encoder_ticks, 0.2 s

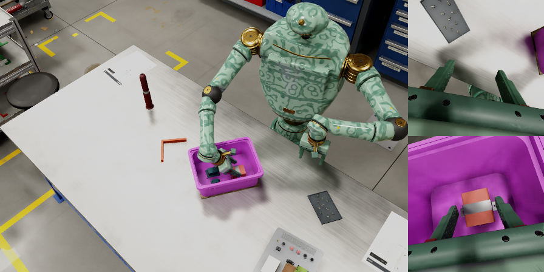R joints 68 20 -73 49 136 -105 105, 511 -117 64, -40 48 -78, 76 65 1, 67. L joints 85 46 -78 116 124 -119 -70, 430 190 217, 0 0 -100, 0 -100 0, 75. Torso joints 323. Base. Camera 1448 302 1521, -55 -34 -76, -47 88 -6
2827,2278,1221,2609,3599,848,3246,67,3016,2572,1160,3373,3454,695,1247,75,323,0,0,2048

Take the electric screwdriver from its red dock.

2858,2321,1220,2698,3634,820,3311,67,3015,2573,1160,3373,3453,695,1246,75,324,0,0,2048
